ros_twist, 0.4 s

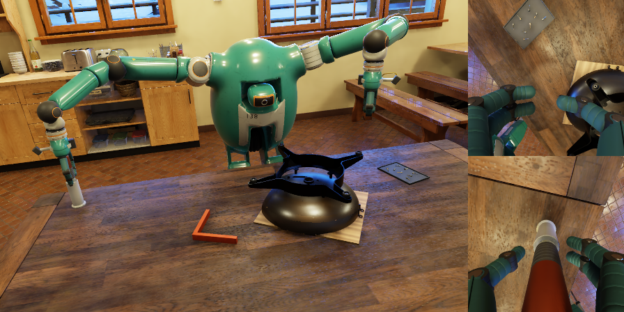R 337 -732 114, 0 0 -100, -97 -25 0, 56, tips 0 -37 145, 12 36 146, -12 36 147. L 440 299 243, -1 0 -100, 87 -50 0, 25, tips 0 22 129, 12 -21 131, -12 -20 131. Base. Camera 1452 -291 614, -91 11 -41, 15 99 -8

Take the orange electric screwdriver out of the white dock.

right_twist: {linear: {x: 0.000, y: 0.000, z: 0.005}, angular: {x: 0.00, y: 0.00, z: 0.00}}
right_gripper: {position: 0.048}
right_thumb: {thumb_x: 0.000, thumb_y: 0.013, thumb_z: 0.001}
right_index: {index_x: 0.000, index_y: -0.012, index_z: 0.000}
right_middle: {middle_x: 0.000, middle_y: -0.014, middle_z: 0.002}
left_twist: {linear: {x: 0.000, y: 0.000, z: 0.000}, angular: {x: 0.00, y: 0.00, z: 0.00}}
left_gripper: {position: 0.025}
left_thumb: {thumb_x: 0.000, thumb_y: 0.000, thumb_z: 0.000}
left_index: {index_x: 0.000, index_y: 0.000, index_z: 0.000}
left_middle: {middle_x: 0.000, middle_y: 0.000, middle_z: 0.000}
cmd_vel: {linear: {x: 0.000, y: 0.000}, angular: {z: 0.000}}
